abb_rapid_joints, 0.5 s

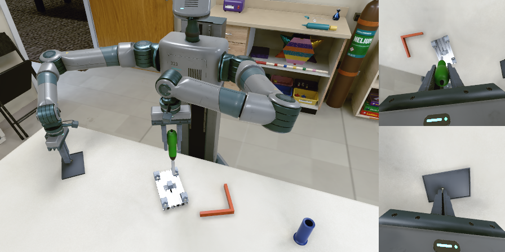R joints 86 66 -98 106 -95 79 -73, 549 -425 22, 0 0 -100, 91 40 0, 3. L joints 100 29 -81 115 -77 98 -67, 505 85 238, 0 0 -100, 43 -90 0, 36. Torso joints 614. Base. Camera 1135 379 889, -73 -27 -63, -35 94 1
T_ROB_R: MoveAbsJ [86.2,65.7,-98.5,106.0,-94.8,78.8,-72.9], vmax, fine, tool0;
T_ROB_R: g_MoveTo 2.8;
T_ROB_L: MoveAbsJ [100.1,28.8,-81.5,114.8,-76.5,98.0,-67.1], vmax, fine, tool0;
T_ROB_L: g_MoveTo 36.0;
Set_torso [614.4];
Set_base [0.0,0.0,0.0];

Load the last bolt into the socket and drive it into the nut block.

T_ROB_R: MoveAbsJ [84.9,68.4,-93.1,110.2,-83.1,71.9,-68.8], vmax, fine, tool0;
T_ROB_R: g_MoveTo 0.3;
T_ROB_L: MoveAbsJ [100.1,28.8,-81.4,114.7,-76.4,98.0,-67.1], vmax, fine, tool0;
T_ROB_L: g_MoveTo 26.5;
